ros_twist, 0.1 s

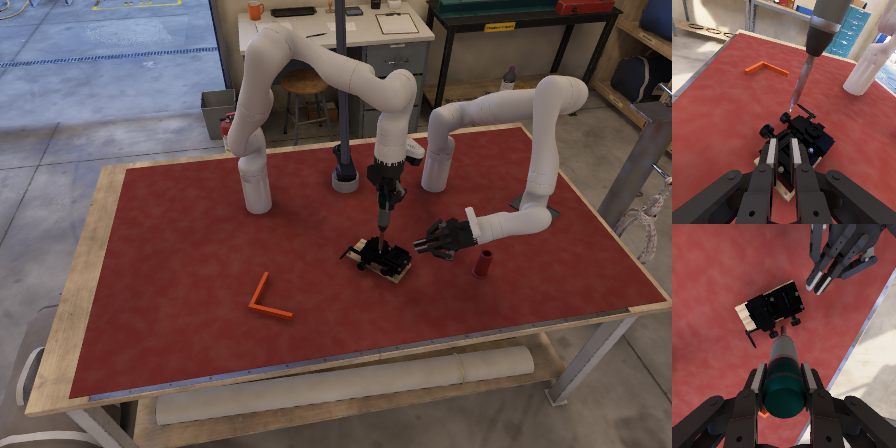R 440 20 313, 1 1 -100, 94 34 1, 34. L 470 137 141, -15 -91 -37, -97 6 25, 12. Camera 1264 -256 1093, -69 12 -71, 17 98 0

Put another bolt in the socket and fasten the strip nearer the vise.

right_twist: {linear: {x: -0.074, y: 0.011, z: -0.087}, angular: {x: 0.00, y: 0.00, z: 0.00}}
right_gripper: {position: 0.000}
left_twist: {linear: {x: -0.098, y: 0.195, z: -0.003}, angular: {x: 0.58, y: 0.88, z: 0.50}}
left_gripper: {position: 0.012}
